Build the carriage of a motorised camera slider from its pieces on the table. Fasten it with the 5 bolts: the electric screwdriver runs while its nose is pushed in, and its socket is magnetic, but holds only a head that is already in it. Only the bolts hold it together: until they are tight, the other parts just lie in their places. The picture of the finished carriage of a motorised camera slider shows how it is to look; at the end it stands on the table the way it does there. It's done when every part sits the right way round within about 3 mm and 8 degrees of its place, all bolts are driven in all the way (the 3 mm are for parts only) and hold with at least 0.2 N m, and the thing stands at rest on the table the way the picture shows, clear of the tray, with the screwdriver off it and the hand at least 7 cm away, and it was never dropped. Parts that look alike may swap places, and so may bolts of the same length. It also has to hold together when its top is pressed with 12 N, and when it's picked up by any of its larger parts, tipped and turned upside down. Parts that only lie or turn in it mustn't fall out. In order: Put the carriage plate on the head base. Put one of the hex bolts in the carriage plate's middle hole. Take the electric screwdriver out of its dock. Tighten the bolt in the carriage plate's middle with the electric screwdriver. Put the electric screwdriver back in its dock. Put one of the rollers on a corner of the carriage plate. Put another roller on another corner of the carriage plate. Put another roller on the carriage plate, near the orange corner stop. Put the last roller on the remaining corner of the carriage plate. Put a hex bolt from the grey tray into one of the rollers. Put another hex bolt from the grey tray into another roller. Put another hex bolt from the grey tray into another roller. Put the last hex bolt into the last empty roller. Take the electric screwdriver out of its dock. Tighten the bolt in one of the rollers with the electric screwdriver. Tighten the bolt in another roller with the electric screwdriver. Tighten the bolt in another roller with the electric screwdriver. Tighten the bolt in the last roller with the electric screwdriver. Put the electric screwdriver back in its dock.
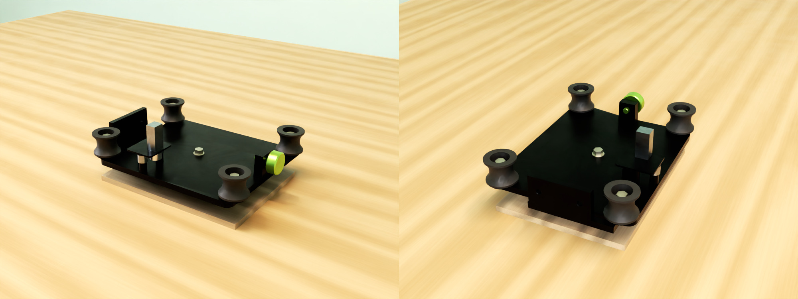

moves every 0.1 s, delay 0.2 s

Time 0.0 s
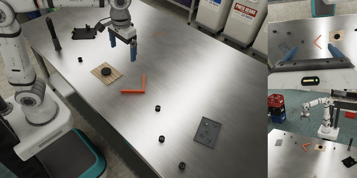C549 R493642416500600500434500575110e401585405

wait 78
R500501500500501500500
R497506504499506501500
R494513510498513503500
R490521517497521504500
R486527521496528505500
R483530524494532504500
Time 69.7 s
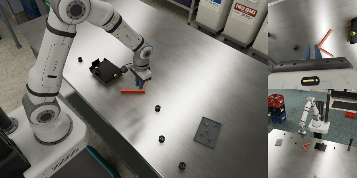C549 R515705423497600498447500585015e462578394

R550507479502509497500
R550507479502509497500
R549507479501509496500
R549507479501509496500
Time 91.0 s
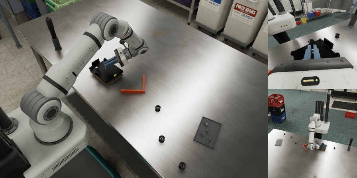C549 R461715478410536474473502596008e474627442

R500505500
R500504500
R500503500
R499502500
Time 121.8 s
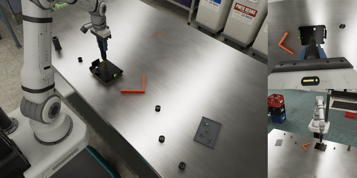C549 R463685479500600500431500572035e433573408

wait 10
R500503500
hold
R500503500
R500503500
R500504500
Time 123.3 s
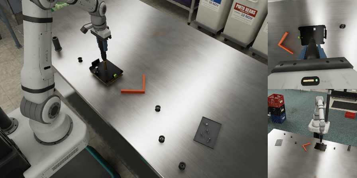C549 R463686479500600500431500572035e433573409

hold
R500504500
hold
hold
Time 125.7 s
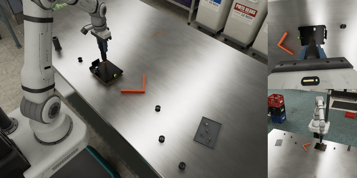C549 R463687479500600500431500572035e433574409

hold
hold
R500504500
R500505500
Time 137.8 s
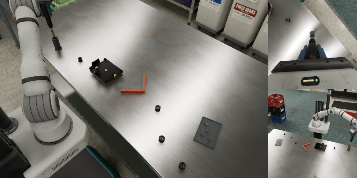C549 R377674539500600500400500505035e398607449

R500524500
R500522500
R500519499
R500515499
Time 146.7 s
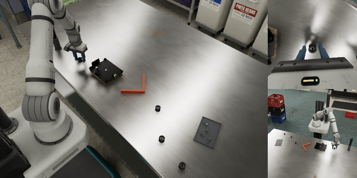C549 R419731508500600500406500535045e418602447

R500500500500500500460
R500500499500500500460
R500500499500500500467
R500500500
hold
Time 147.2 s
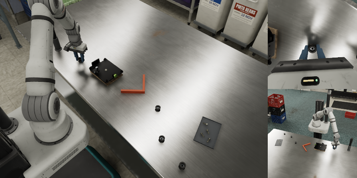C549 R419731508500600500406500535027e418602447

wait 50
R500495500
R500486500
R503476497500496500500
R509469490500490500500
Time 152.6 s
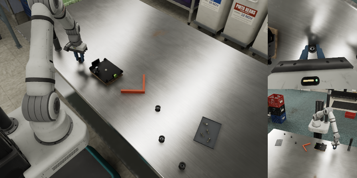C549 R419730508500600500406500535027e418600446

R517471480500485500500
R526478471500483500500
R531485465499483500500
R533487463499483500500
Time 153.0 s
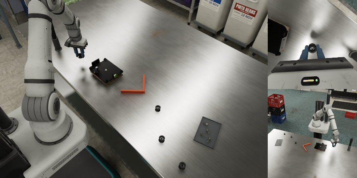C549 R423720504500600500403500523027e420593440

R530492466499482500500
R524501470499482500500
R516510480499486500500
R508514490499492499500
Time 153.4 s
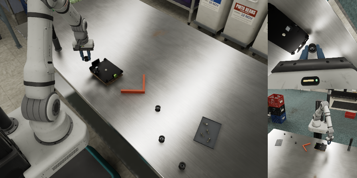C549 R436714489500600500400500498027e426585429

R503512497500496499500
R500506500
hold
R500500500
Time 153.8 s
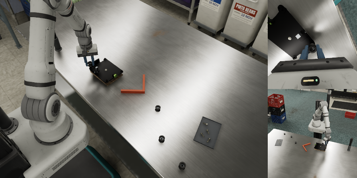C549 R440719483500600499401500483027e429585430

hold
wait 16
R500501499
R499503498
R499504498
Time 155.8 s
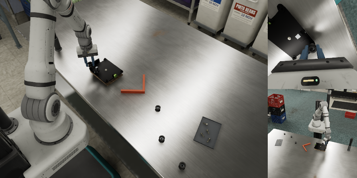C549 R440720483500600499401500483027e429585430

R499504499
R500504499
R500505499
R500504499
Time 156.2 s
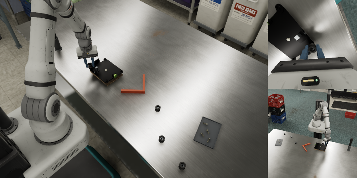C549 R440721483500600499401500483027e429586431

R500503500
R500502500
R500502500
hold
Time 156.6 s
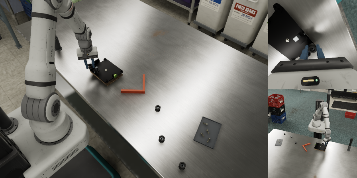C549 R440723483500600499401500483027e429587432

hold
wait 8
R500500500500500500515
R500500500500500500509
hold
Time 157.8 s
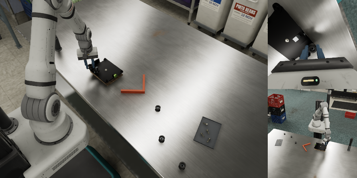C549 R440723483500600499401500483027e429587432

hold
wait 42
R500497500
R500488499
R502477498500502500508
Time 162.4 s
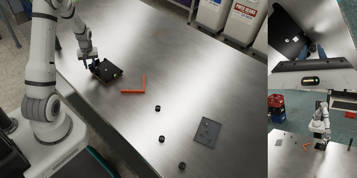C549 R440723483500600499401500483036e429587432

R507467495500506500500
R516466491500509500500
R531476485500511500500
R543488481500512500500
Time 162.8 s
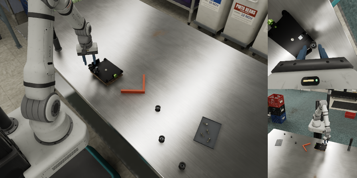C549 R442713481500600500401500489044e429583426

R549496479500512500500
R549499478500512500500
R549499476499512500500
R549499474499512500500
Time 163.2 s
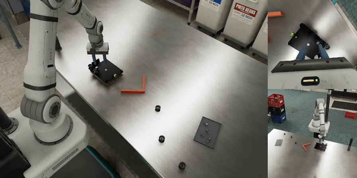C549 R459708473500600500400500506044e435578418

R548499473500511499500
R546499472500511499500
R545500471500511499500
R545500470500512499500
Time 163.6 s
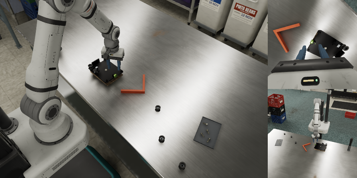C549 R482708460500600500403500524044e447578411

R543501468500512499500
R542501465499511500500
R542501463499511500500
R542501462500512499500
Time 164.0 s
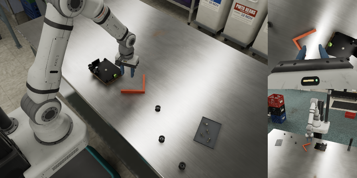C549 R498708448500600500408500539044e453578406

R540499461500512499500
R539498460500511499500
R539498460500511500500
R538501461500512500500
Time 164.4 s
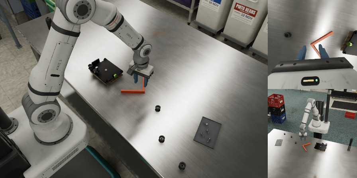C549 R514708432500600500416500554044e461580399

R536507463499513499500
R532516467499513499500
R522527476500512500500
R512533486500511500500
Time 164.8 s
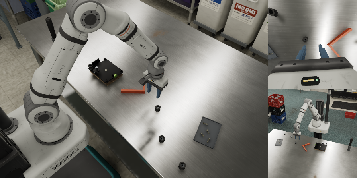C549 R531711414500600500428500569044e472584391

R505529494500507499500
R501520498499503499500
R499510500
hold
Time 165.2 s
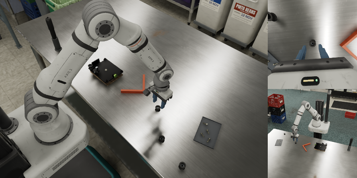C549 R535722410500600500436500577044e479589391

hold
hold
hold
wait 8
R500502499
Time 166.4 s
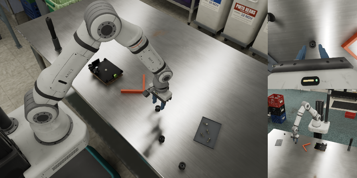C549 R534723410500600500436500577044e481590392

R500509499
R500515499
R500517500
R500514500
R500510500
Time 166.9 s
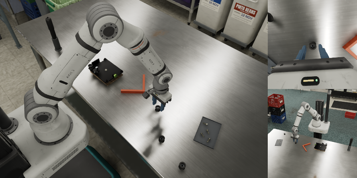C549 R534727410500600500436500577044e483592392

R500506500
R499503500
hold
hold
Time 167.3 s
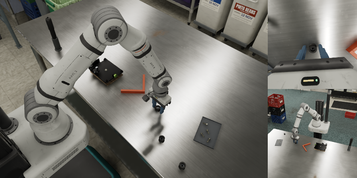C549 R534731410500600500436500577044e485595393

R500499500501501500460
R500499500501501500460
R500500500500500500460
R500500500
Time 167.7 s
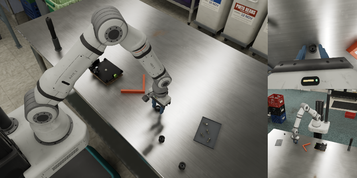C549 R534732410500600500436500577044e485595393

hold
hold
hold
R500500500500500500464
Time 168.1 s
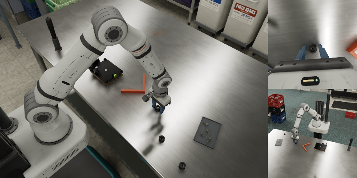C549 R534732410500600500436500577044e485595393

hold
hold
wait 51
R500494500
R499484500
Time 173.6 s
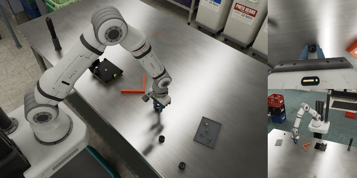C549 R534731410500600500436500577027e485595393

R496473504500498500500
R490467511500493500500
R481471522500490500500
R471482533500489500500
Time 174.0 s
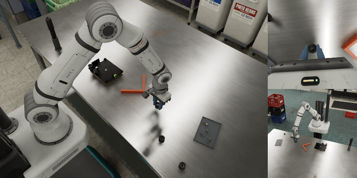C549 R532722412500600500433500574027e479589392

R466491541500489500500
R464495543500489501500
R464495543500489501500
R464495542500489500500
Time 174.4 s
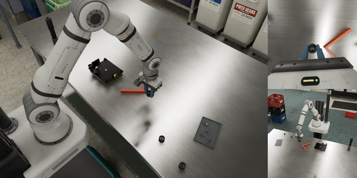C549 R520716428501600500422501563027e469584399

R464495542501490500500
R464496542501490501500
R464497542500489501500
R464497542500489500500
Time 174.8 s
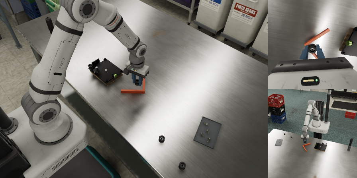C549 R505714446500600500413500550027e461583408

R463496542501490500500
R463495542501490500500
R464495543500489501500
R466495543500489501500
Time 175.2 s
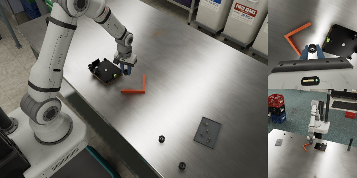C549 R490713464501600500407501536027e452583416

R466496542500490501500
R464496543501490500500
R463496544501489500500
R464497543500489500500
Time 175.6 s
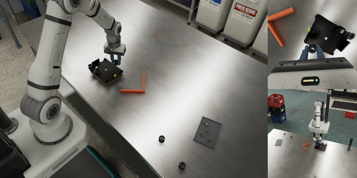C549 R477711480500600499403500523027e447585422

R468503538500489501500
R474515531500489501500
R483522521501491500500
R491522510501495500500
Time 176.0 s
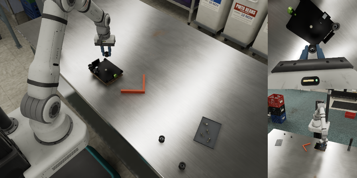C549 R462713498500600499400500505027e439591434

R497514502
R500507499
hold
hold
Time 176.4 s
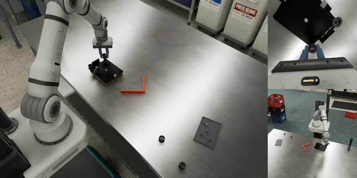C549 R460719501500600500400500501027e439595438

R500499500
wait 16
R500500500
R500502500
R500503500
R500504500
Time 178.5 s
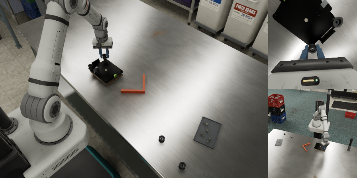C549 R460720501500600500400500501027e439595438

R499505500
R500505500
R500504500
R500503500
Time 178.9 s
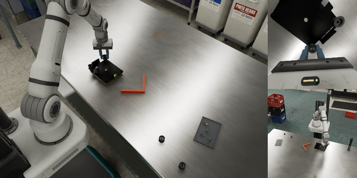C549 R460722501500600500400500501027e439596439

R499502500
R499502500
R500502500
hold
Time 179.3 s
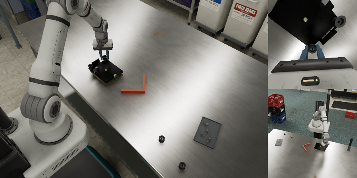C549 R460723501500600500400500501027e440597440

hold
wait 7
R500500500500499500514
R500500500500499500510
hold
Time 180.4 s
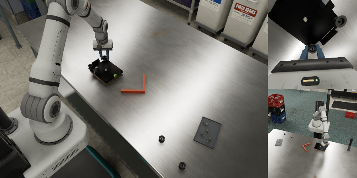C549 R460723501500600500400500501027e440597440

hold
hold
hold
hold
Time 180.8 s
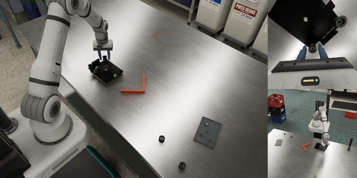C549 R460724501500600500400500500041e440597440

hold
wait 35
R500499499
R500492499
R499481499500501500508
